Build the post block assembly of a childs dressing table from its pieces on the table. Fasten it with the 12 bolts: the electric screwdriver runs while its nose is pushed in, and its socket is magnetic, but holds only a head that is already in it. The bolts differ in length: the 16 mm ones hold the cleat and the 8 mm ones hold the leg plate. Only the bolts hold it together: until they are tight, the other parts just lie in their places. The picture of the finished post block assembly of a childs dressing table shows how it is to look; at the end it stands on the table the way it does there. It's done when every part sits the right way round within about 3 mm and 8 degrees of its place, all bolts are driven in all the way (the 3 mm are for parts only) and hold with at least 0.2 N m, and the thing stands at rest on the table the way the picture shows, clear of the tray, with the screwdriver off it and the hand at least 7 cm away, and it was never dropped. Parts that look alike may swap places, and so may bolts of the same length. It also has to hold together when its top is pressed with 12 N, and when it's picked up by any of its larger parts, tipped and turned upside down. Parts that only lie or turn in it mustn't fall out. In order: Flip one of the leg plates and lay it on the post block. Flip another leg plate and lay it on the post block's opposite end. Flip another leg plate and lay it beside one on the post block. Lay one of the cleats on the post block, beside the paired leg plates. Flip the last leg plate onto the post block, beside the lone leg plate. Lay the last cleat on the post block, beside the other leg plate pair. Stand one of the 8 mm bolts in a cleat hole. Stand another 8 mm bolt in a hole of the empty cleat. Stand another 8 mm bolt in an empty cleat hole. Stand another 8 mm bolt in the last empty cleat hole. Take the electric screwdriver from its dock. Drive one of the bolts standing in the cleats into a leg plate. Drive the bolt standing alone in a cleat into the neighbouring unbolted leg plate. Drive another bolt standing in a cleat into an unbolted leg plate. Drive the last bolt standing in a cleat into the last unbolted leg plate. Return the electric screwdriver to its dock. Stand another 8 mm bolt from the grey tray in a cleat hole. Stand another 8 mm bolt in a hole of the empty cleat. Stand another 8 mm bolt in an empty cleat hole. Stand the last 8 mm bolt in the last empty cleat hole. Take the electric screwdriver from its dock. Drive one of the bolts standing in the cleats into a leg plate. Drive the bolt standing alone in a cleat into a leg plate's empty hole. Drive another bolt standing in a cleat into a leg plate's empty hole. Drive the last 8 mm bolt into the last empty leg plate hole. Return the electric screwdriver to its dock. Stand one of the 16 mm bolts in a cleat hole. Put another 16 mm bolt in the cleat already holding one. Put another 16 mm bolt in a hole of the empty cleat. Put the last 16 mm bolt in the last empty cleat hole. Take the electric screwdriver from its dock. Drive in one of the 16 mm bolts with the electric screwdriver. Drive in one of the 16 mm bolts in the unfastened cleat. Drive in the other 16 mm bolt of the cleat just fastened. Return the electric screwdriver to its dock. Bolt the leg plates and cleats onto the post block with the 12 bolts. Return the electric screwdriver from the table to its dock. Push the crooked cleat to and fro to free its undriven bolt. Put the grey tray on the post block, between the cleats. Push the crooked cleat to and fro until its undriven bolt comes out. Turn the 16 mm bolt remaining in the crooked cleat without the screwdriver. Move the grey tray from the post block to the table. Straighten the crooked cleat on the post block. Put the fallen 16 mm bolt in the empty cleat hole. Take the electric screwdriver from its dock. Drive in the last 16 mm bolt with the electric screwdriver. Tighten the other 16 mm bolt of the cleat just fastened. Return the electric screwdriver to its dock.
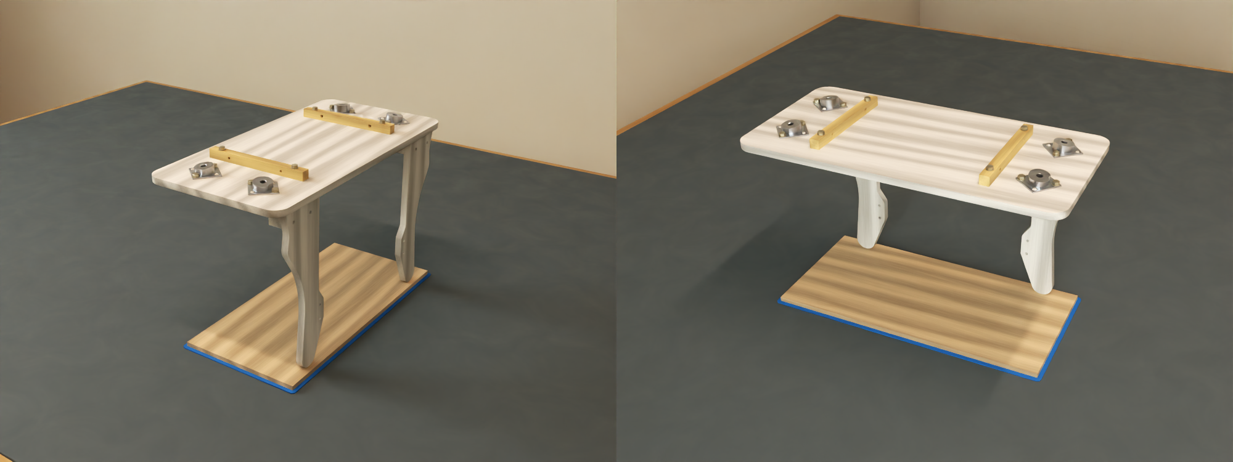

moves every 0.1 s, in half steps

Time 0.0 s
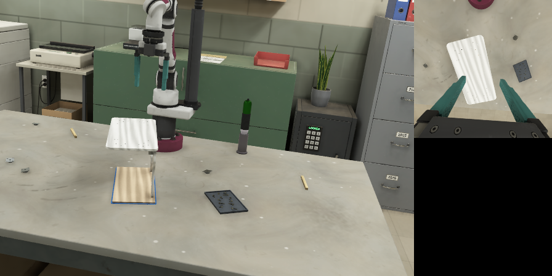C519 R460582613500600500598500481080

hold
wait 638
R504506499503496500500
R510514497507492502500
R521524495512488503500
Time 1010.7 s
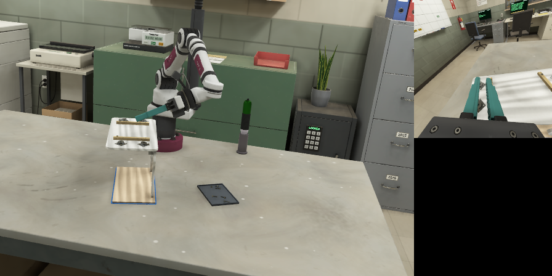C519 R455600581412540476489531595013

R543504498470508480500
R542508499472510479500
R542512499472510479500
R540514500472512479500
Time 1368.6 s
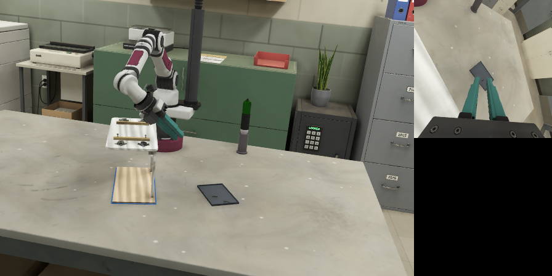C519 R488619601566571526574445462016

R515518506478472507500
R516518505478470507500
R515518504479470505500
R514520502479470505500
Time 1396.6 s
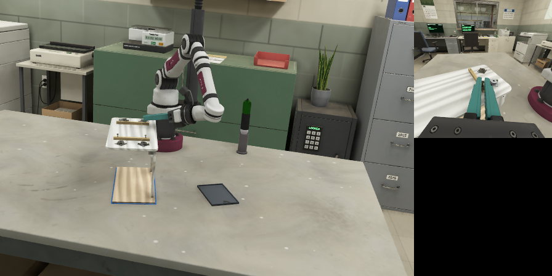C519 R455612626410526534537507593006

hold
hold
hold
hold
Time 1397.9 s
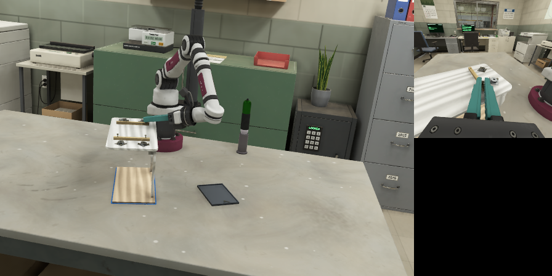C519 R456613626410526534537506593006

hold
R500500500
hold
hold
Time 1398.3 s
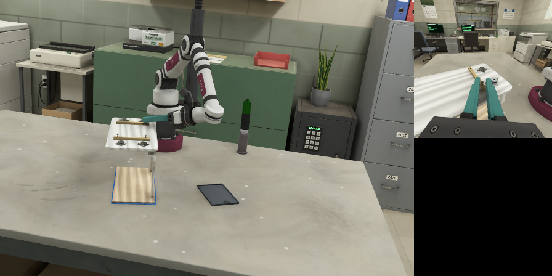C519 R455613626410526534537506593013

hold
hold
hold
hold
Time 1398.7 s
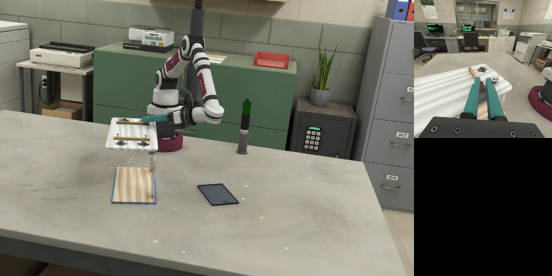C519 R455613626410526534537506593013

hold
hold
hold
hold
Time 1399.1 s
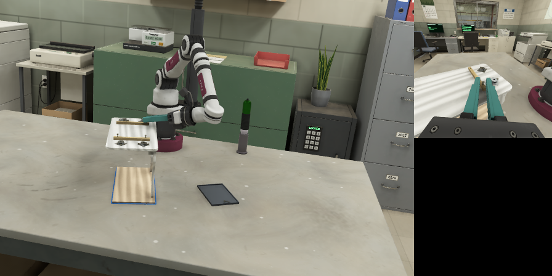C519 R455613626410526534537506593013

hold
hold
hold
hold
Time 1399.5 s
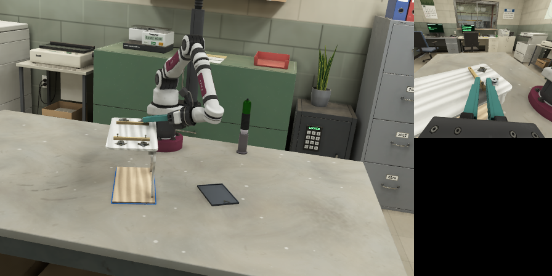C519 R455613626410526534537506593013

hold
hold
hold
hold
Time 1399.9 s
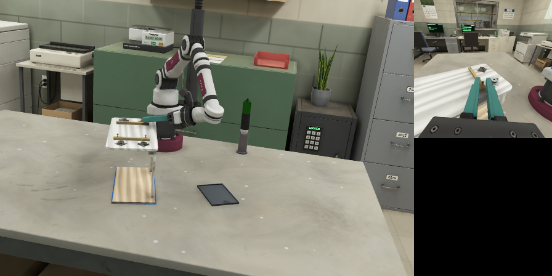C519 R455613626410526534537506593013

hold
hold
hold
hold
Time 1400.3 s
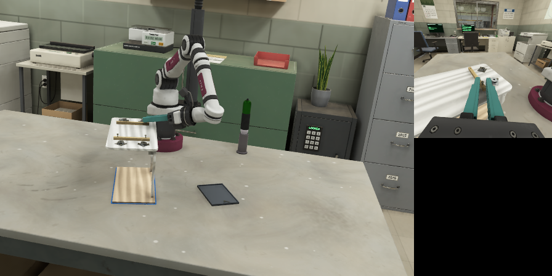C519 R455613626410526534537506593013

hold
hold
hold
hold
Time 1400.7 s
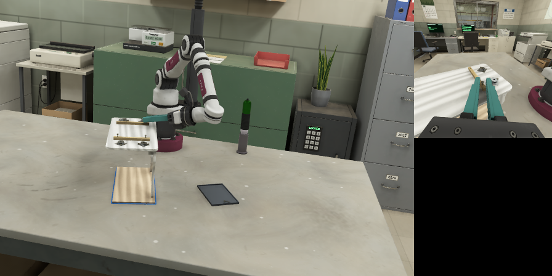C519 R455613626410526534537506593013

hold
hold
hold
hold
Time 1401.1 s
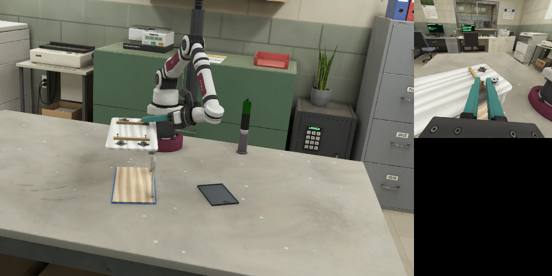C519 R455613626410526534537506593013

hold
hold
hold
hold
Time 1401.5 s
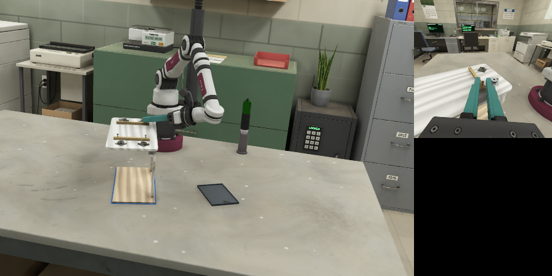C519 R455613626410526534537506593013

hold
hold
hold
hold
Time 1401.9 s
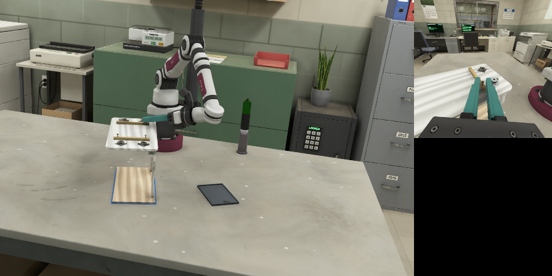C519 R455613626410526534537506593013

hold
hold
hold
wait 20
R500498500
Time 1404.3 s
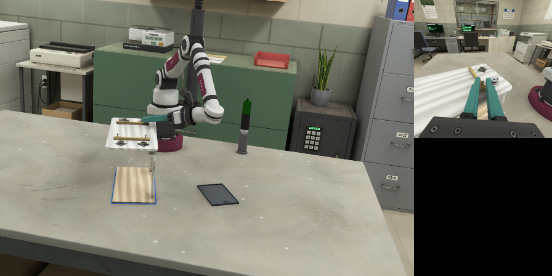C519 R455613626410526534537506593013

R502494499
R505486496
R509476496
R518472494499498498500
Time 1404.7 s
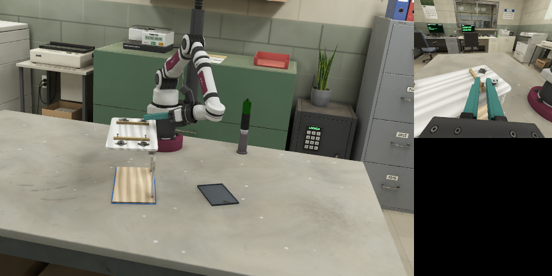C519 R456611626410526534537507593013

R530474490501494494500
R541484485502488489500
R548500481502484483500
R553518478506482478500
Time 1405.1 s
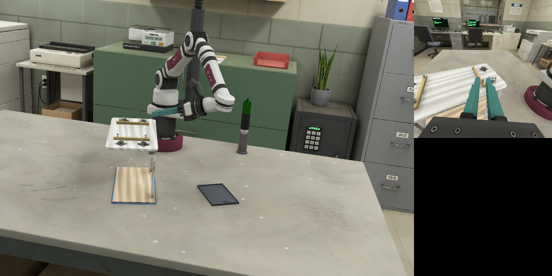C519 R465607623410533528530503595013

R553534478508480474500
R552544476507482470503
R551552477508482467500
R551556477508484467500
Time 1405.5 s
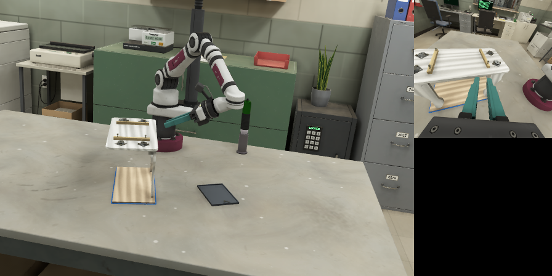C519 R476615618415549519517492598016

R554558475507486465500
R553560473505486464500
R551560472503488463500
R553560471501490462500
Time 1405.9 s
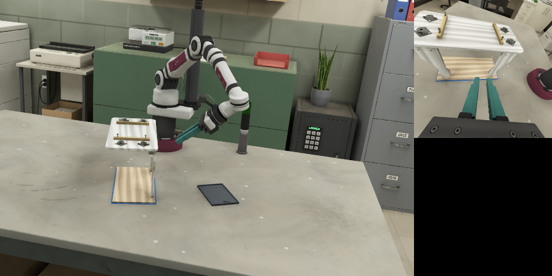C519 R487627613427567514505485599016

R555560469499490461500
R558558467499492461500
R558556467496494461500
R558554464494494462500
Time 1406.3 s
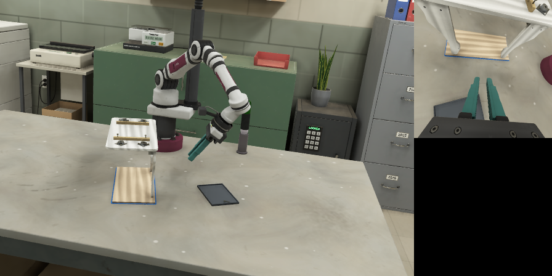C519 R498639607446583511495484599016

R563550461491496462500
R563546458491498462500
R561540455489500461500
R557536453487500462500
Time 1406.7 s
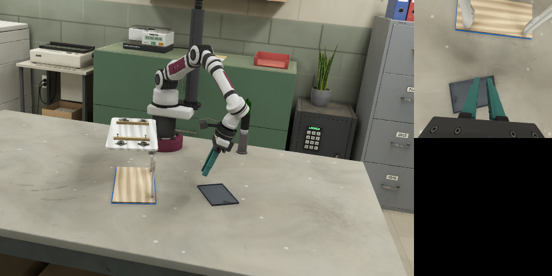C519 R511649599469595505490491599016

R556530448484502462500
R554526445484504465500
R551522447483504468500
R539522456485504474500
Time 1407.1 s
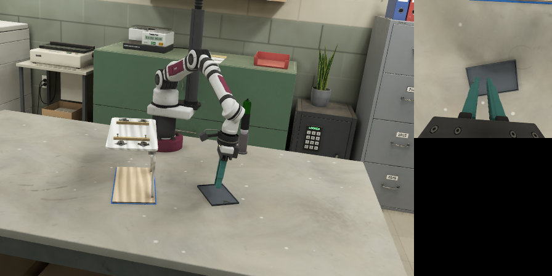C519 R523655589492600496491503600016

R528522464489504478500
R518520477492504486500
R509518488494502492500
R504512495
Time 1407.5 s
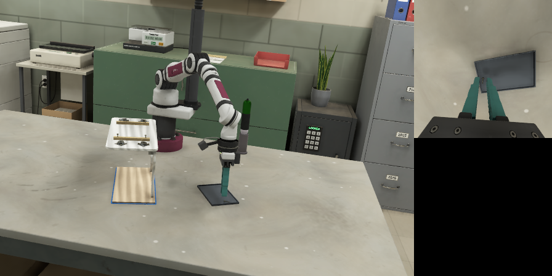C519 R527659584502600491494509599016

hold
R500502500
hold
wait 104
R500502500500500500495
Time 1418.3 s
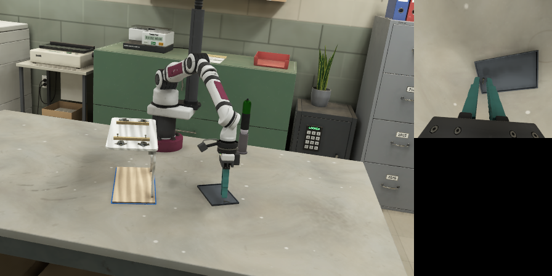C519 R527660584503599490494510599016

R502504499
R502510499500502500500
R500516500
R498520501
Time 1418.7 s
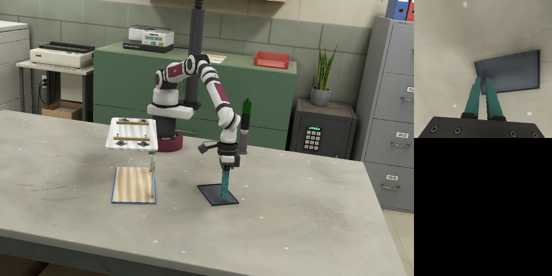C519 R527661584503599490495510599011

R498516501
R500512500
R501508502
R500506500
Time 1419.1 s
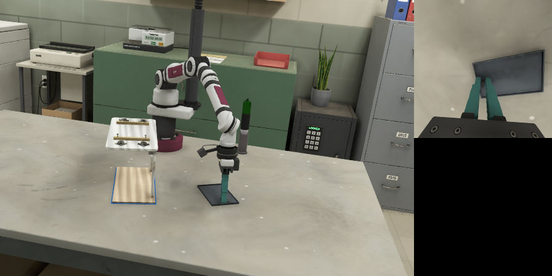C519 R527664584503599490495510599011

hold
R500502500
R500502500500502500489
hold
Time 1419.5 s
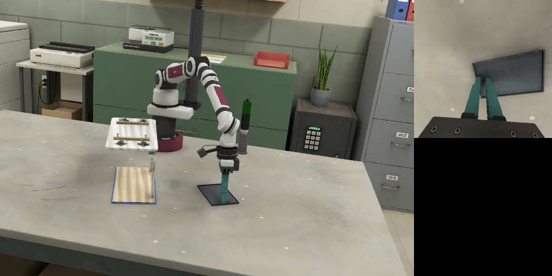C519 R527664583503599490495510599007

hold
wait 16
R498502501
R498496501
R497486502503500500500
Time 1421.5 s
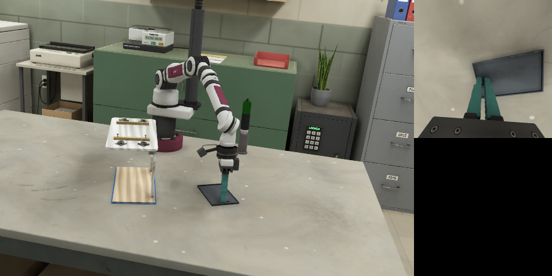C519 R527664584503599490495510599006

R490476510504504499500
R478472521508510501500
R463470535512518503500
R453468545517524502500
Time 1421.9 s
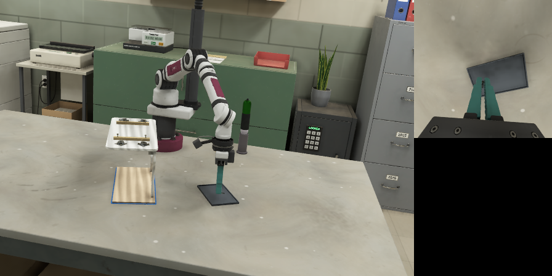C519 R523659588502600495502505600006

R445470553521528502500
R442470556524530502500
R446468558525532504500
R448466558524534505500
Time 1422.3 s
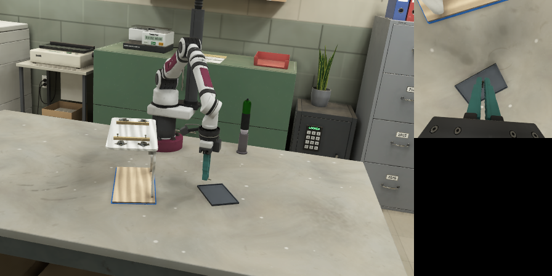C519 R511652599502600509524491597006

R451466559522532503500
R453464557522532503500
R456464555522534503500
R459466555521534502500
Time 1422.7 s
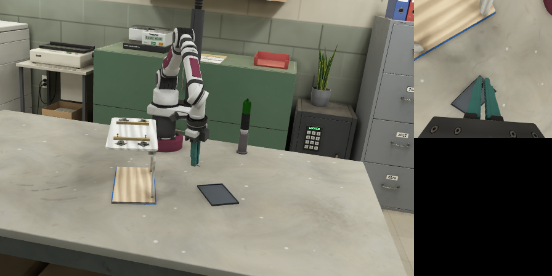C519 R500644612504597524549477584006

R461466554521534502500
R464466552521534502500
R469464548521534502500
R470464547521534502500
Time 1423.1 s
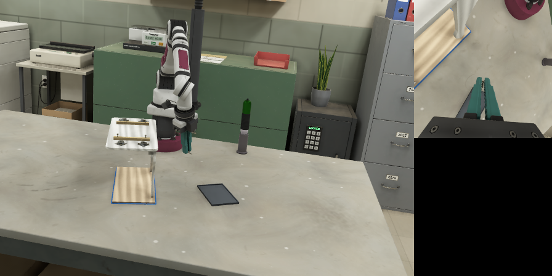C519 R493637622511593534568468566006

R473466545521534502500
R475468541520534500500
R479468535520534500500
R479468533520534500500
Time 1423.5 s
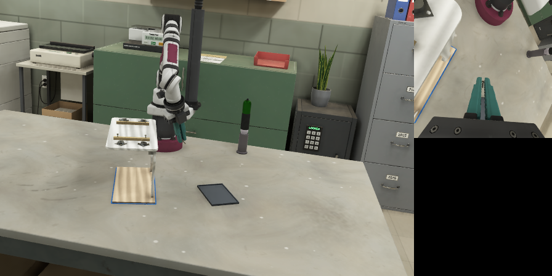C519 R488630630521588542581461543006

R481470532520534500500
R483470530520534500500
R485472526520534500500
R485472524522532499500
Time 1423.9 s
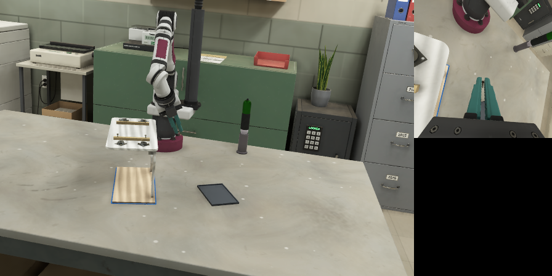C519 R485624636530583547588457520006

R487474520522532499500
R489476518520532497500
R489478516520534497500
R488478511520532497500
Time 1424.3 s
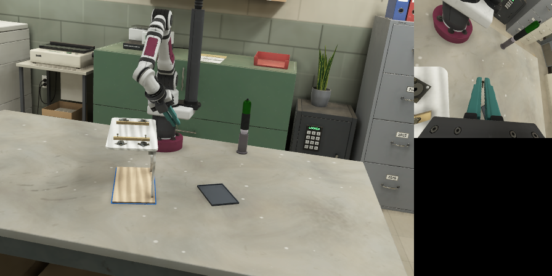C519 R482619640545575549588455488006

R488478507520532497500
R486480505520532497500
R485480504520532497500
R484480499521532495500
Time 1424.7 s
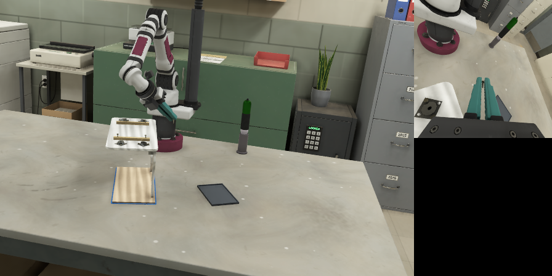C519 R479615641556568548583457464006

R484482495521530495500
R485486494521530495500
R484486492521532495500
R480484490520532493500
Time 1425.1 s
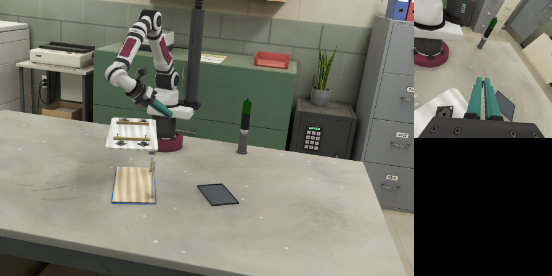C519 R476611639571557542568462437006

R476486488520530493500
R475486486521530492500
R472486483520532490500
R468488481520532490500
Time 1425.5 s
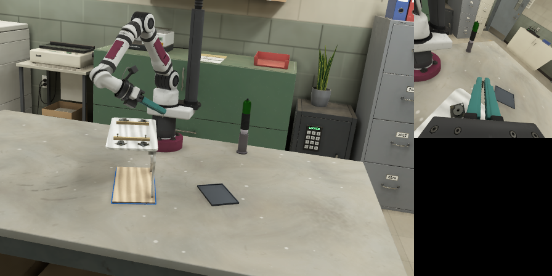C519 R471608636581548533552468421006

R464488482520530490500
R461488481520530490500
R458490481519530488500
R456492478519530488500
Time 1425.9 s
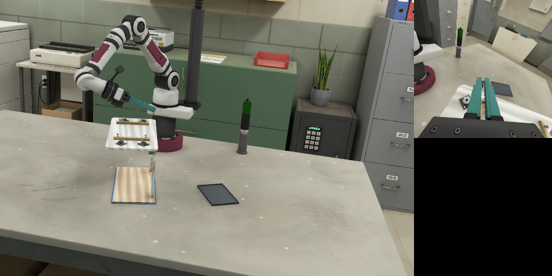C519 R463606632590538520530477407006

R452494479518530487500
R448494477518532487500
R443494477518532487500
R442496478518532487500
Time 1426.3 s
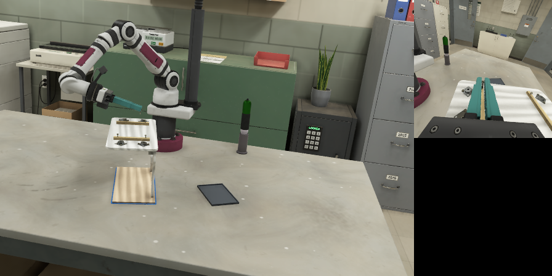C519 R450604627596526501504490401006

R440498482515530486500
R439502485514528485500
R446508488510524487500
R458514491508518491500
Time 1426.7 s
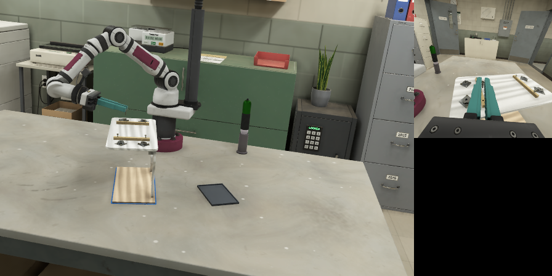C519 R439605623597518485485500401006

R476520495506512495500
R489522498503506498500
R494518499
R497512500
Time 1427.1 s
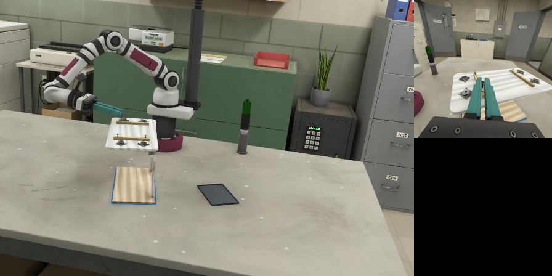C519 R436609623597516482481503402006

R500506500
hold
hold
R500500500
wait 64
R497502500502502499500
R497504500503502498500
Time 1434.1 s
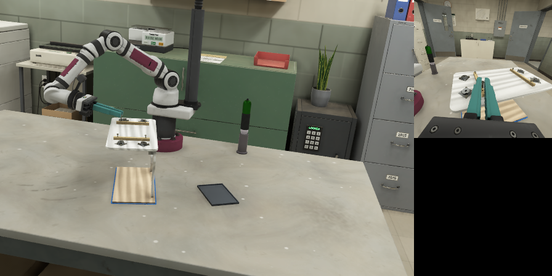C519 R436609623597516481481503402006

R497506500506500498500
R496506501506500498500
R497506500
R497506500
